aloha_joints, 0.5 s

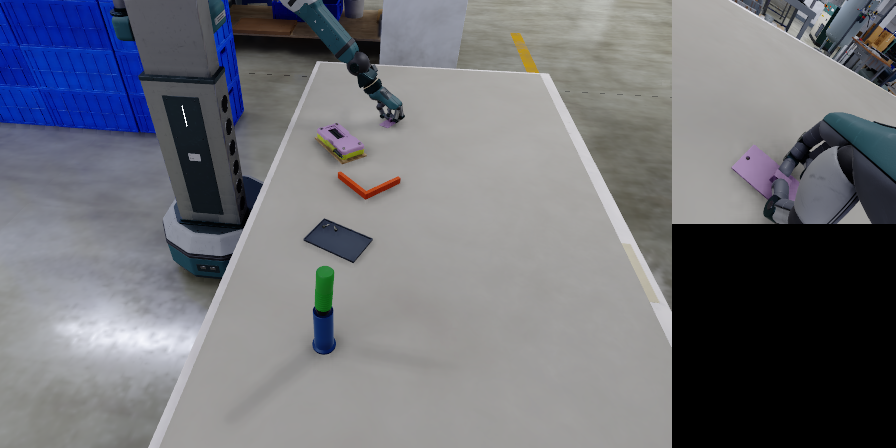R joints 103 86 48 8 16, -87 -731 761, 15 -8 -98, -44 -90 0, 0, tips 18 35 106, 19 54 108, 7 45 63. Torso joints 710. Base. Camera -1543 -725 1551, 74 10 -66, 13 -99 0
[1.802, 1.497, 0.837, 0.142, 0.283, 0.00, 0.018, 0.035, 0.106, 0.019, 0.054, 0.108, 0.007, 0.045, 0.063, 0.710, 0.000, 0.000, 0.000]

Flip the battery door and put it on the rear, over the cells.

[1.795, 1.511, 0.782, 0.203, 0.048, 0.00, 0.019, 0.038, 0.105, 0.020, 0.050, 0.106, 0.007, 0.045, 0.063, 0.710, 0.000, 0.000, 0.000]
